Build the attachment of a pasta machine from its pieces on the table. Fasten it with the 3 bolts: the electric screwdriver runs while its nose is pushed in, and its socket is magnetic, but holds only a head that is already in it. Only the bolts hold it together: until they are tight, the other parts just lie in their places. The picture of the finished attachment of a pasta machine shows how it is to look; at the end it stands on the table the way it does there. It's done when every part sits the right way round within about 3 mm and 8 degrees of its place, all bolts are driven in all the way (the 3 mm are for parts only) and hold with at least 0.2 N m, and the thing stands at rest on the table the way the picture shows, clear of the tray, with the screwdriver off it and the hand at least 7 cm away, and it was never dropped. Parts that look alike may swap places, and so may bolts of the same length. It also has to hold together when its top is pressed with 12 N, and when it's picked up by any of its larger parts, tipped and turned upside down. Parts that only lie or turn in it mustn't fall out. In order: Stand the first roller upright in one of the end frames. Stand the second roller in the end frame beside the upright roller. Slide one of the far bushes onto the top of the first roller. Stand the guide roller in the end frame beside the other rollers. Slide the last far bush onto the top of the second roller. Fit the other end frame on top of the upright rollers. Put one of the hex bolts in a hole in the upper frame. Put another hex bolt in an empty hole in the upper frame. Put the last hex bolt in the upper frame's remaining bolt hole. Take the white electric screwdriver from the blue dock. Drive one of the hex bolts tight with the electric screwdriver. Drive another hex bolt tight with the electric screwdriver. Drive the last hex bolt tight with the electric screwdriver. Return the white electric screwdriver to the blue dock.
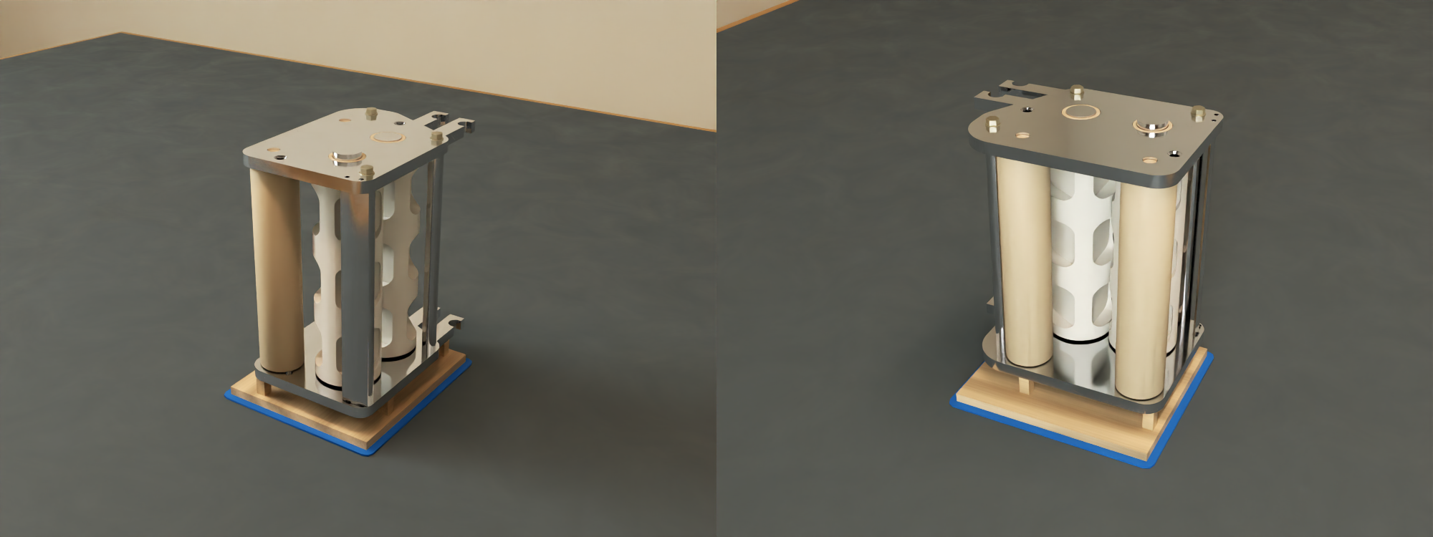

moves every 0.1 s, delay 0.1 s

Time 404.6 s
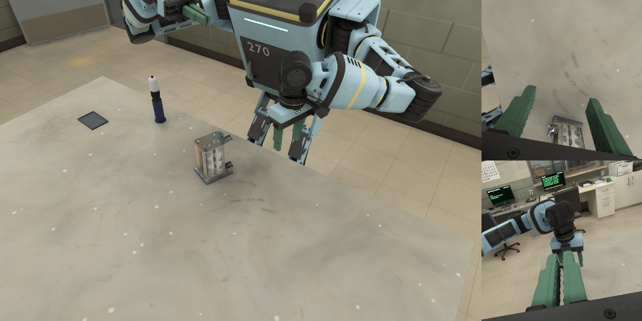C542 R478583474573518434433500426006e408622562 L531650428499600500421499438060e606613428

B493530457
B494527462
B495523468
B496518475
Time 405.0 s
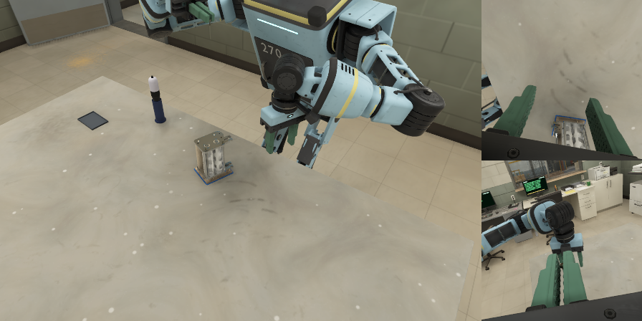C542 R480583477563518424423500436006e425622575 L526650424499600500413499450060e600613413

B496513482
B497508489
hold
hold
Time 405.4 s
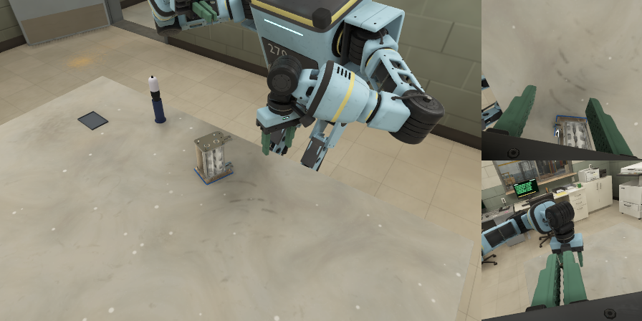C542 R481583478559518422420500440006e429622578 L524650423499600500411499454060e598613409

hold
hold
hold
hold
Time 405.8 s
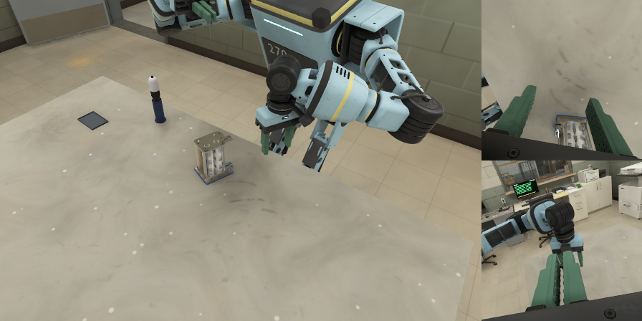C542 R481583478559518422420500440006e429622578 L524650424499600500411499454060e598613409

hold
hold
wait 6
R500503500
R500509500
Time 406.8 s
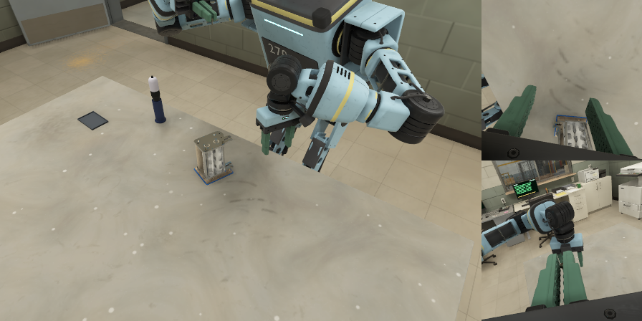C542 R481583478559518422420500440006e429622578 L524650423499600500411499454060e598613409

R500518501
R500527501
R499536500
R499544500
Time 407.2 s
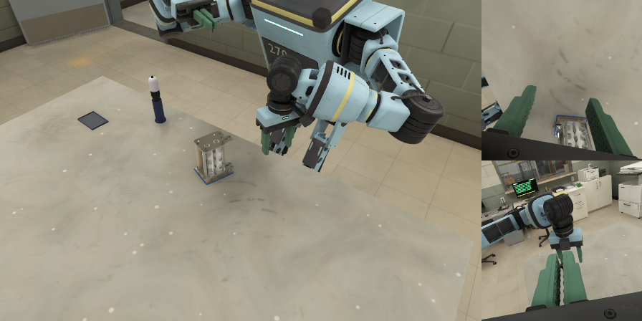C542 R481591478559518422420500440006e430627581 L524650423499600500411499454060e598613409

R500549500
R499550499
R498550500
R499549501500501500500
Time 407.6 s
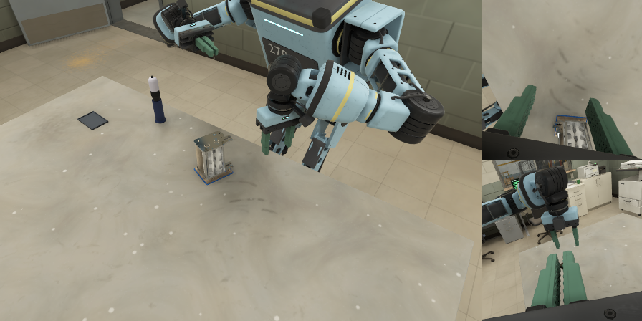C542 R481611478559518422420500440006e433639587 L524650423499600500411499454060e598613409

R500548502
R500548501
R499549500
R499549500
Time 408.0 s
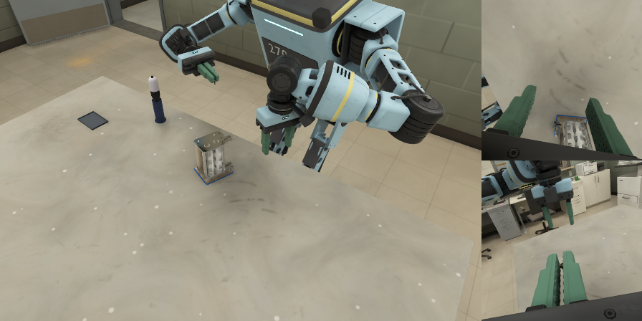C542 R480632479559518421420500440006e439650594 L524650424499600500411499454060e598613409

R499549500
R498549500e515518508
R498546499
R499541500
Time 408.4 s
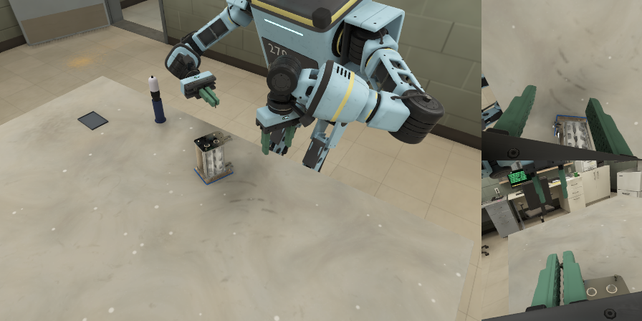C542 R480653479559517421420500440006e446659598 L524650423499600500411499454060e598613409

R500532500
R500522501
R500512501
hold
